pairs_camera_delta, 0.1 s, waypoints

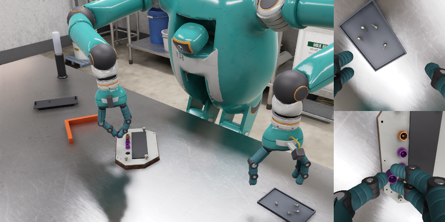R -148 61 1033, 10 89 45, 99 -14 5, 1, tips 0 -10 145, 12 9 147, -12 8 147. L 259 158 817, 2 88 47, -99 6 -8, 92, tips 0 55 146, 12 -53 147, -12 -54 146. Base. Camera 608, -1 -88 -47

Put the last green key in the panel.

R: position x=+0 y=-1 z=+1 rotation rx=+0.0 ry=+0.4 rz=+0.2 grip=-1 thumb thumb_x=+0 thumb_y=+4 thumb_z=-2 index index_x=+0 index_y=-3 index_z=-2 middle middle_x=+0 middle_y=-3 middle_z=-1 | L: position x=+0 y=-1 z=+0 grip=+1 thumb thumb_x=+0 thumb_y=+0 thumb_z=+0 index index_x=+0 index_y=+0 index_z=+0 middle middle_x=+0 middle_y=+0 middle_z=+1 | base forward=+6 left=+30 turn_left=+0.0
